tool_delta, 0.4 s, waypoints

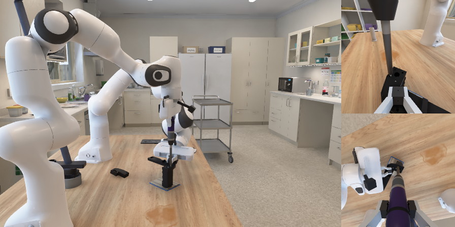R 1 217 1057, -1 100 1, -30 0 -95, 30. L -2 407 1104, -30 28 -91, -95 -3 30, 0. Camera 524, 0 16 99, 100 0 0

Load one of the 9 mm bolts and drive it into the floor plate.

R502501504500500500470 L497500502501502503504
